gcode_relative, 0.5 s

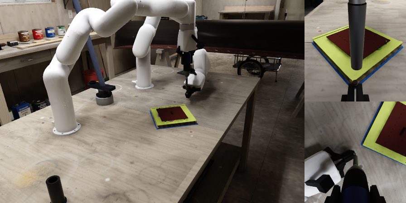R 439 180 259, 0 0 -100, -40 -92 0, 36. L 440 208 61, 1 -92 -40, -100 -1 0, 2. Camera 950 -951 555, -50 77 -39, 85 53 -4

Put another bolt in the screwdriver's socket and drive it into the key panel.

T1 G91 G1 X1.1 Y2.5 Z-19.5 A0.0 B0.0 C0.0 S20.0
T2 G91 G1 X0.0 Y0.0 Z0.0 A0.0 B0.0 C0.0 S0.0
